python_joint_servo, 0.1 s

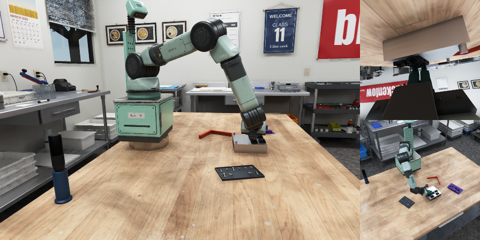R joints 30 69 16 93 53 51 29, 495 -2 70, 11 82 -56, -99 13 0, 8. Camera 391 -1065 372, -21 95 -22, 98 21 -2
arm.servo_j([0.529, 1.201, 0.288, 1.628, 0.931, 0.890, 0.506])
arm.gripper.move(0.008)

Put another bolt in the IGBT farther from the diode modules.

arm.servo_j([0.579, 1.275, 0.316, 1.567, 0.923, 0.997, 0.481])
arm.gripper.move(0.000)
